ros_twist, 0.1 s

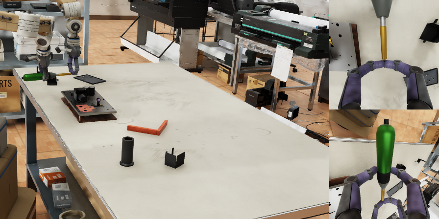R 298 121 855, -13 50 -86, -44 75 50, 27, tips 0 -22 145, 0 21 146. L 424 196 845, 0 0 -100, -50 87 0, 0, tips 0 7 129, 0 -6 130. Base. Camera 766 -1979 1457, 5 94 -33, 100 -2 8

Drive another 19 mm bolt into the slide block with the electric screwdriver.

right_twist: {linear: {x: 0.000, y: 0.000, z: 0.000}, angular: {x: 0.00, y: 0.00, z: 0.00}}
right_gripper: {position: 0.012}
right_thumb: {thumb_x: 0.000, thumb_y: 0.000, thumb_z: 0.000}
right_index: {index_x: 0.000, index_y: 0.000, index_z: 0.000}
left_twist: {linear: {x: -0.001, y: 0.005, z: 0.003}, angular: {x: 0.00, y: 0.00, z: 0.00}}
left_gripper: {position: 0.000}
left_thumb: {thumb_x: 0.000, thumb_y: 0.000, thumb_z: 0.000}
left_index: {index_x: 0.000, index_y: 0.000, index_z: 0.000}
cmd_vel: {linear: {x: 0.000, y: 0.000}, angular: {z: 0.00}}
